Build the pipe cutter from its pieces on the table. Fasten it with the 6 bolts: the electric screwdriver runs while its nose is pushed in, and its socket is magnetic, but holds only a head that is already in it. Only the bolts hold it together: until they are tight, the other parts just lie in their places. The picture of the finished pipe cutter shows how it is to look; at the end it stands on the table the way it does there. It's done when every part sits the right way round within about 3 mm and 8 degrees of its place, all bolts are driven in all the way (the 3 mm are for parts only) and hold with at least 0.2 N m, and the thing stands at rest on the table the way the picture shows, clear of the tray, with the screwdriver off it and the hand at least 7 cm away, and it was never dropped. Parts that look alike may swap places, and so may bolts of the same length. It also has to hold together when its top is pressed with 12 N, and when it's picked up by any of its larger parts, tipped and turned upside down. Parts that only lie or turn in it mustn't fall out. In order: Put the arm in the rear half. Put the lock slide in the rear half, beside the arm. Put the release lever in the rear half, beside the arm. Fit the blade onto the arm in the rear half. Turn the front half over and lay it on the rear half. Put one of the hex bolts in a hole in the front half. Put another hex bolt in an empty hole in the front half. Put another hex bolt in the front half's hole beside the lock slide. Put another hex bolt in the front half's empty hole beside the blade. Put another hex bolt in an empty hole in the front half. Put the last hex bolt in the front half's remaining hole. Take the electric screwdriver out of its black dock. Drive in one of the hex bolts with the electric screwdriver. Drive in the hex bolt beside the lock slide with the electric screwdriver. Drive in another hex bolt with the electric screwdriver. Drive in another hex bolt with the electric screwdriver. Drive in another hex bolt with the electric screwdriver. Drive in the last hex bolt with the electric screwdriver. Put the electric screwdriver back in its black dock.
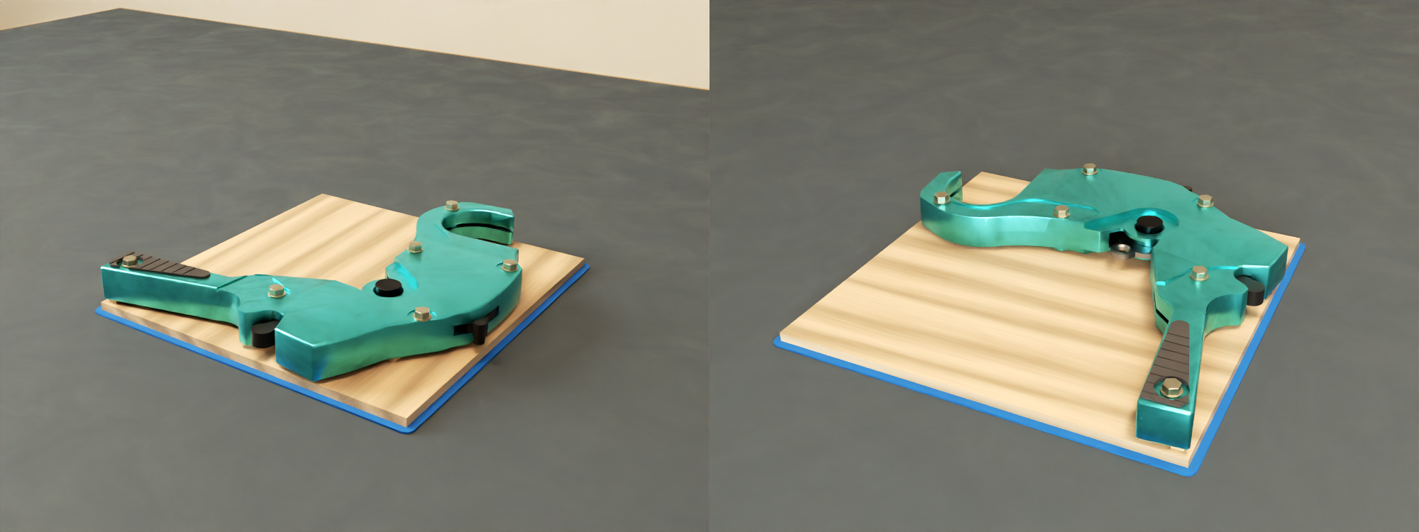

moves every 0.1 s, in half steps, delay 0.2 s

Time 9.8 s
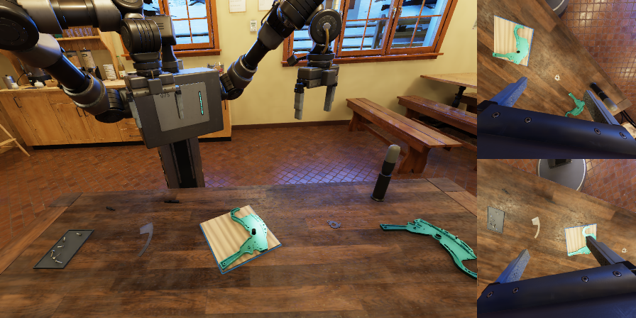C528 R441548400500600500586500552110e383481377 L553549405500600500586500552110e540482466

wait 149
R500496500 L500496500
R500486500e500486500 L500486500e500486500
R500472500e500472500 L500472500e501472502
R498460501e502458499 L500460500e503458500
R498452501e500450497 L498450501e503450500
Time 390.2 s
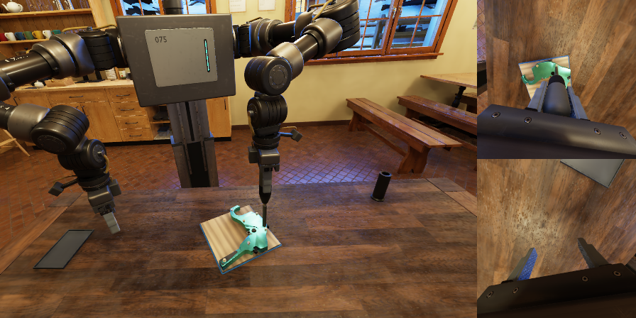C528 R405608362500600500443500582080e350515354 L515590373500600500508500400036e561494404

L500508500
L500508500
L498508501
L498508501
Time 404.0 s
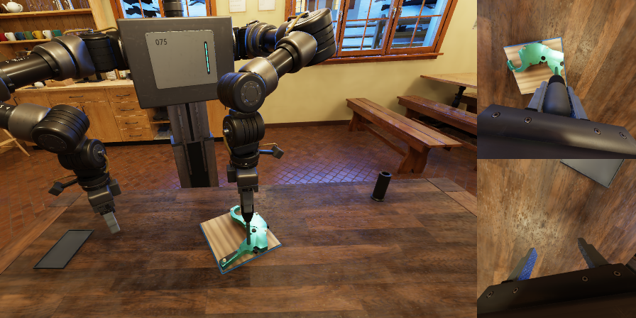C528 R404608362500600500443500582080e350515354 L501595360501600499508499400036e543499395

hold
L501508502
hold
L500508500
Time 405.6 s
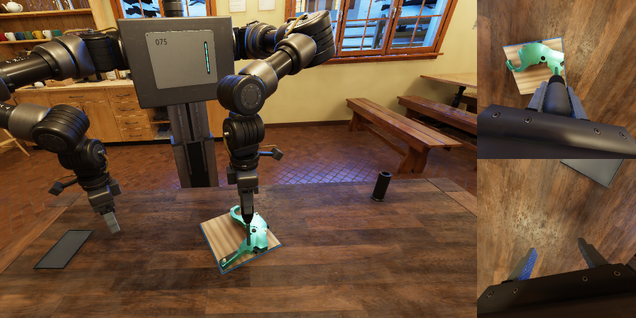C528 R404608362500600500443500582080e350515354 L501596360501600500509499400036e543500395

L501510502
hold
hold
hold
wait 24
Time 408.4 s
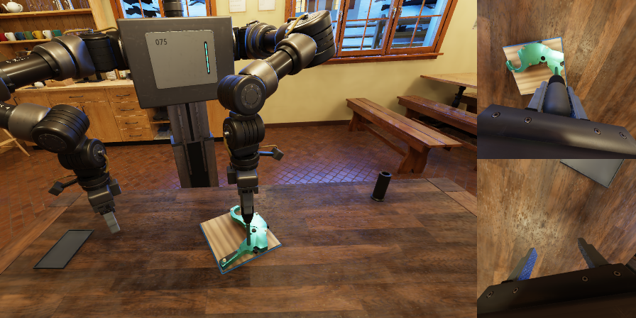C528 R404608362500600500443500582080e350515354 L501596360501600499508499400036e543500395

hold
L500506500
L500498500
L502486499
L502474499502500499500
L484466490
L456468473
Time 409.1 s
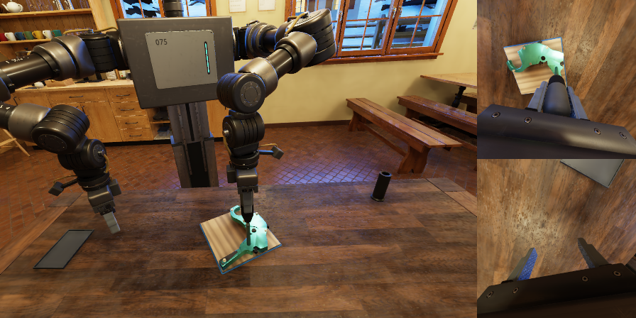C528 R405608362500600500443500582080e350515354 L501595360501600500508500400036e543499395

L433482461
L421494448499500498500
L426502449
L446502461
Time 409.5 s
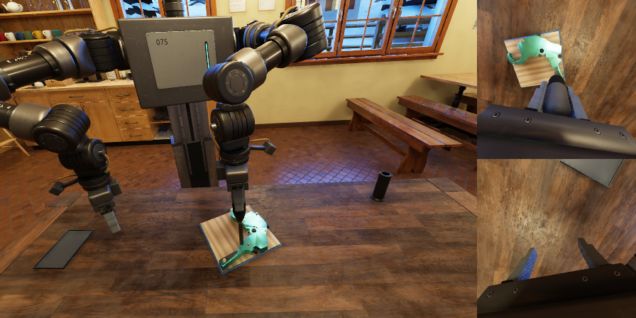C528 R405608362499600500443500582080e350515354 L492590353501600501508500400036e528497391

L470498478
L488496491
hold
hold
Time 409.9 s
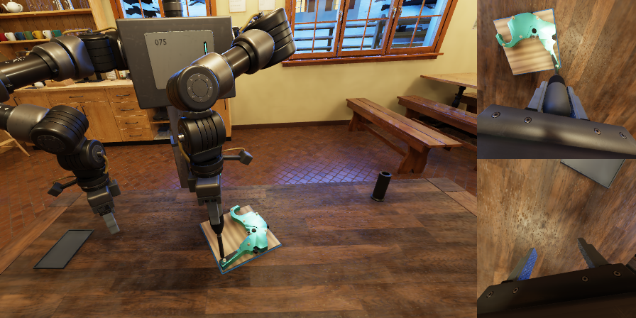C528 R404608362500600500443500582080e350515354 L481590346502600500508500400036e517499389

hold
hold
hold
hold
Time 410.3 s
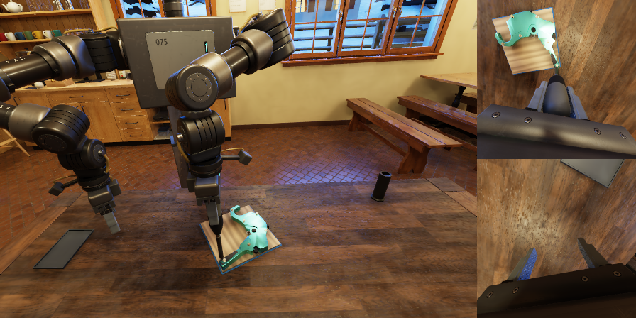C528 R405608362500600500443500582080e350515354 L481590346502600500508500400036e517499389

hold
hold
hold
hold
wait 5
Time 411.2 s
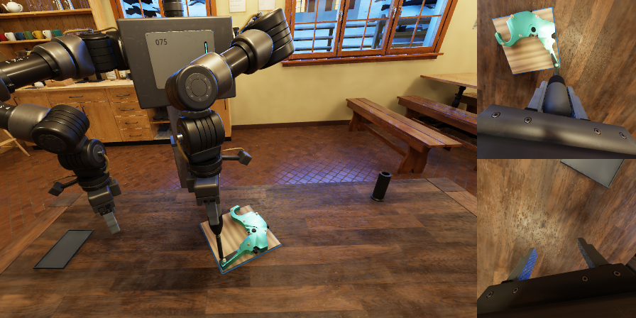C528 R405608362500600500443500582080e350515354 L481590346502600500508500400036e517499389

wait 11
L501498502
L507502502
L511506501
L508508501
L503510500
L501510502
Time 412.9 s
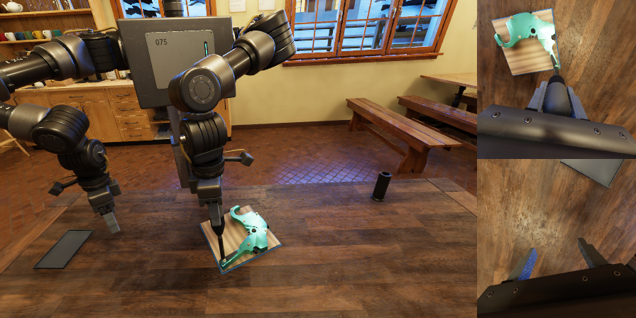C528 R405608362500600500443500582080e350515354 L483592346502600500508500400036e518500389

L500510500
L500510500
L500510500500502500500
hold
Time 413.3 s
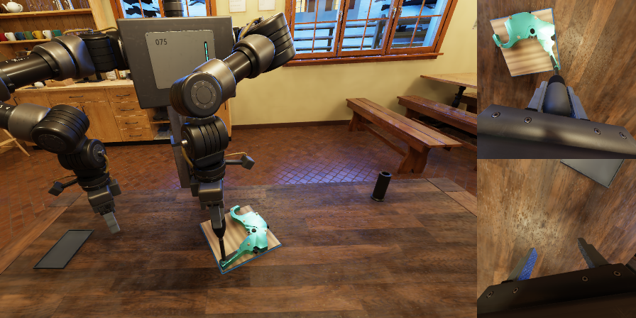C528 R404608362500600500443500582080e350515354 L483593346502600500508500400036e518501389

hold
L502508503
hold
L502508499
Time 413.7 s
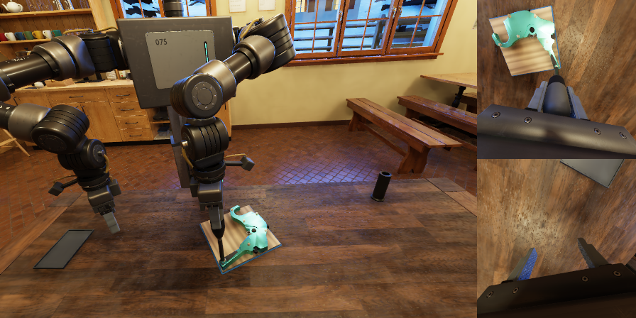C528 R404608362500600500443500582080e350515354 L483594346501600501507501400036e518501389

hold
L501510502501500502500
hold
L504508499
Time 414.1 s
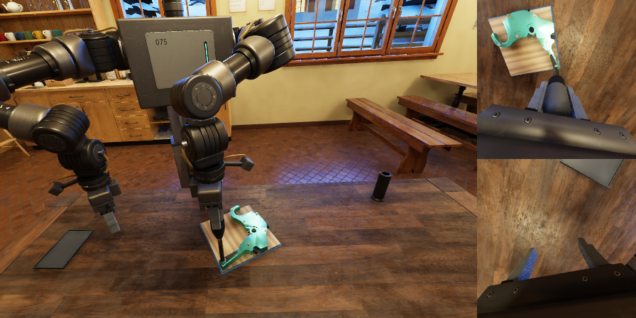C528 R404608362500600500443500582080e350515354 L482594346501600501507501400036e518502389

hold
hold
L505510503
hold
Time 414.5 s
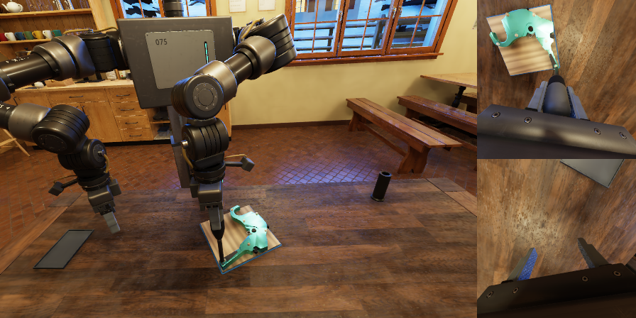C528 R404608362500600500443500582080e350515354 L482594347499600502507502400035e519502390

hold
hold
hold
hold
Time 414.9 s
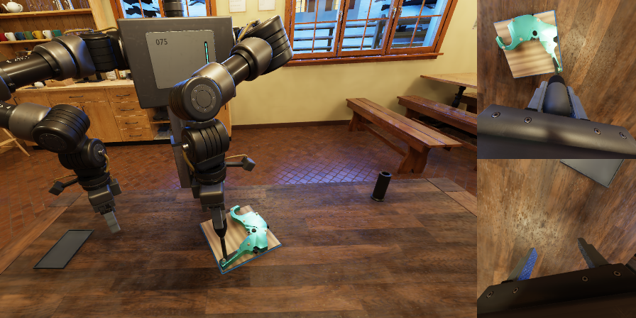C528 R405608362500600500443500582080e350515354 L484595347504600503508502400036e516502389

hold
Le507558502
L508506507
L509508505
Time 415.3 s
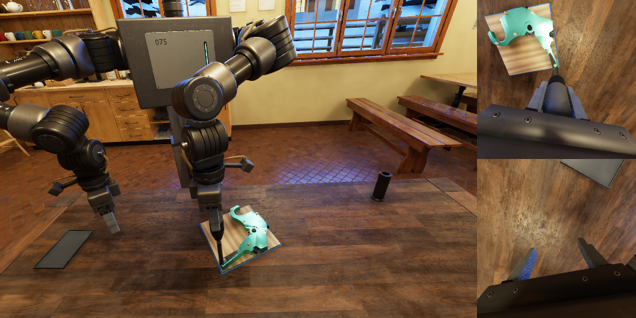C528 R404608362500600500443500582080e350515354 L482595345500600499507499400036e519506390

hold
L507508505
hold
L508508504
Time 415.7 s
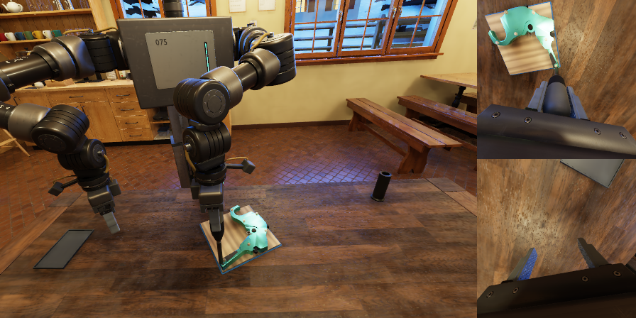C528 R404608362500600500443500582080e350515354 L482595346499600499507499400036e521509390

L510508500
L510508500
L508508501
hold
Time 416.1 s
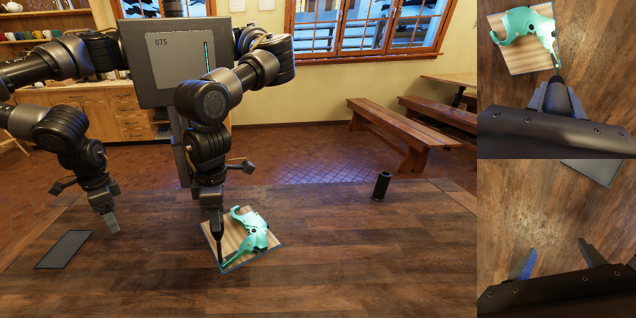C528 R404608362500600500443500582080e350515354 L482596346498600501507501400036e520510390

L505508493
hold
L500508490
hold
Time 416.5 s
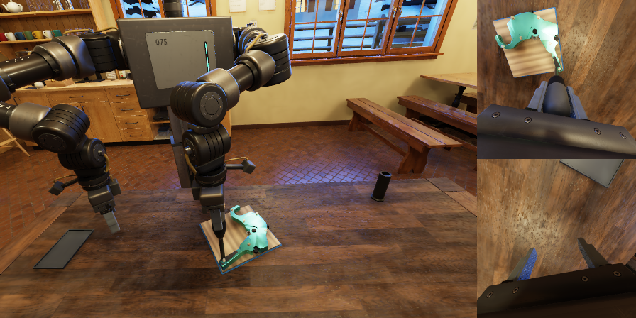C528 R405608362500600500443500582080e350515354 L484596347502600504508504400036e517509390

hold
L489510496
hold
hold
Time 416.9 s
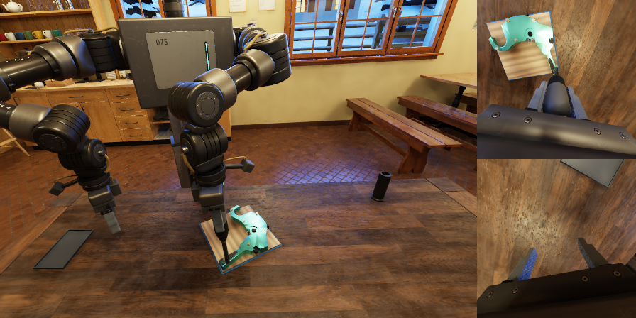C528 R405608362500600500443500582080e350515354 L484596345505600498508498400036e517509390

hold
hold
L496510508
hold
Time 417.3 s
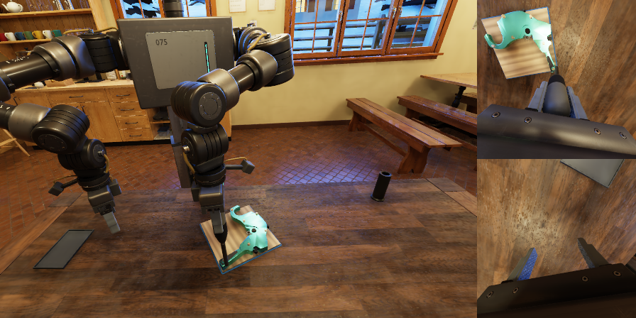C528 R405608362500600500443500582080e350515354 L484596345504600497508497400035e519509390

hold
hold
hold
hold
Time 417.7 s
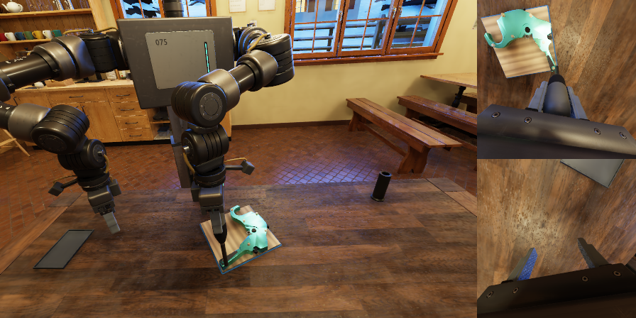C528 R404608362500600500443500582080e350515354 L483596345503600498508498400035e519509390

hold
hold
hold
L497510510
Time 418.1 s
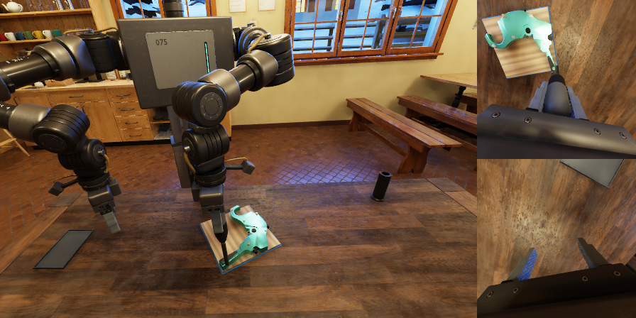C528 R404608362500600500443500582080e350515354 L483596345503600497508497400035e520510390

hold
hold
hold
hold
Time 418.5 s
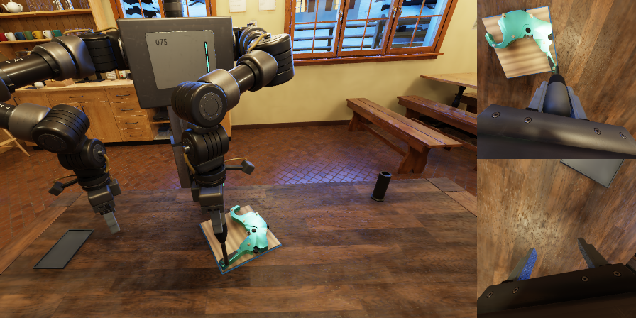C528 R404608362500600500443500582080e350515354 L483596345503600497508496400035e520510390

hold
hold
hold
hold
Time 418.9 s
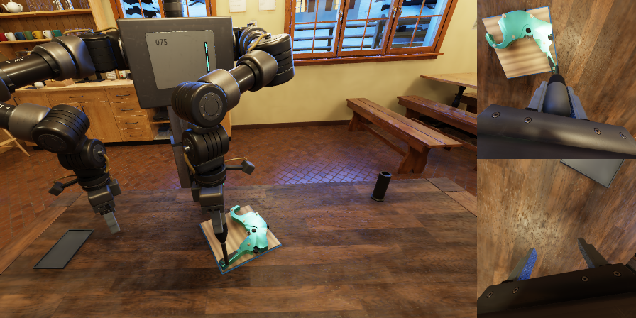C528 R404608362500600500443500582080e350515354 L483597345503600497508496400035e520510390

L497512510
L499510508
hold
hold
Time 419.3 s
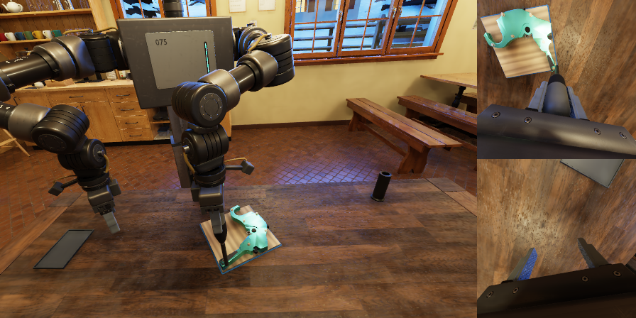C528 R404608362500600500443500582080e350515354 L483597345503600497508497400035e519510390

hold
hold
hold
hold
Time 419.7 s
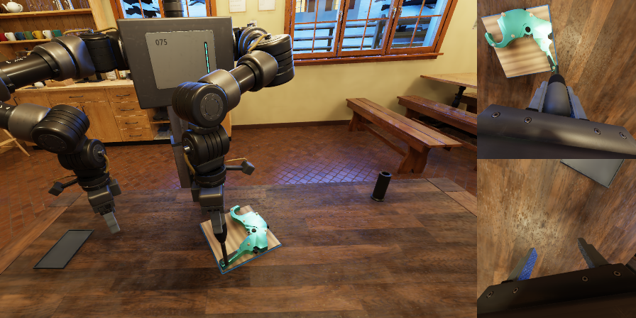C528 R404608362500600500443500582080e350515354 L483597345502600497508497400035e520510390

hold
hold
hold
hold
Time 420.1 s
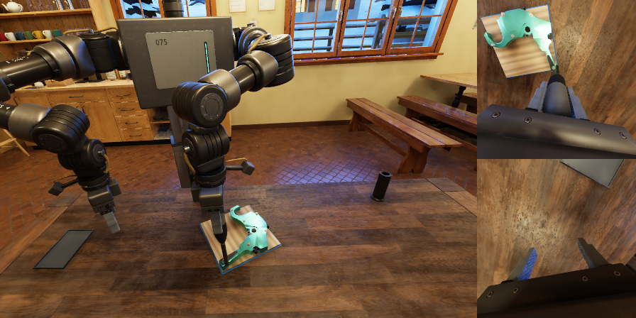C528 R404608362500600500443500582080e350515354 L483597345502600497508497400035e519510390

L499510508
hold
hold
hold
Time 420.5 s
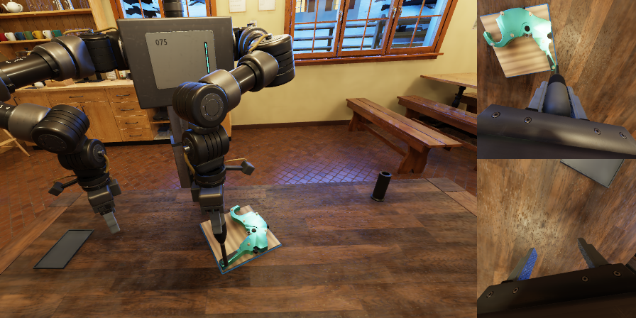C528 R405608362500600500443500582080e350515354 L483597345503600497508497400035e520510390

hold
hold
hold
L499512508
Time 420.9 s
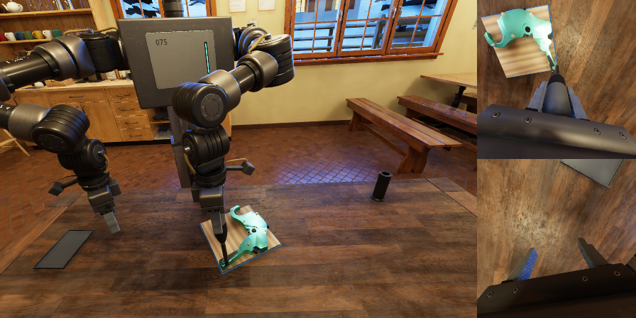C528 R404608362500600500443500582080e350515354 L483597345502600497508497400035e520510390

L500510510
hold
hold
hold
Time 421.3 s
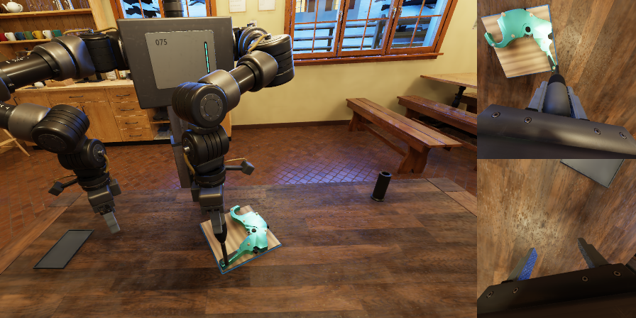C528 R404608362500600500443500582080e350515354 L483597345502600497508497400035e520510390

hold
hold
hold
hold
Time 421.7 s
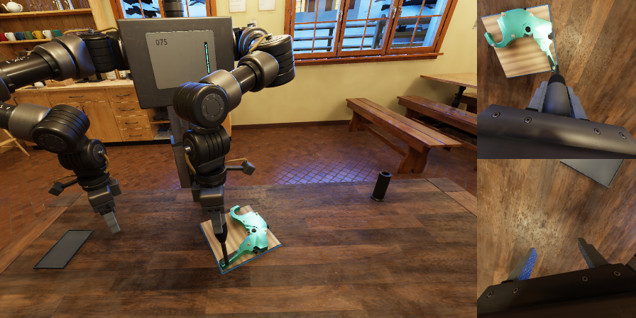C528 R404608362500600500443500582080e350515354 L483597345502600497508497400035e520510390

L500512510
L501510507
hold
L502504509
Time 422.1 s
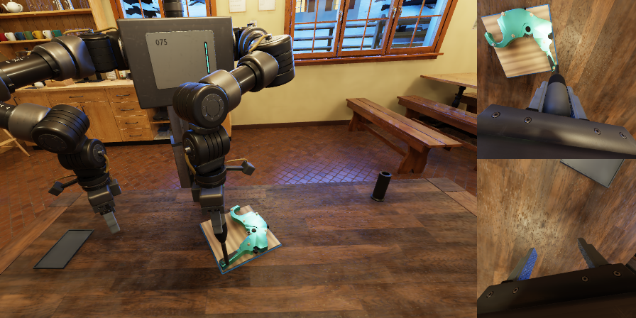C528 R405608362500600500443500582080e350515354 L483597345502600497508497400035e520510390

L502496509
L502486509e493480498
L502476506507500502500e496466498
L494470505507500505500e499462498
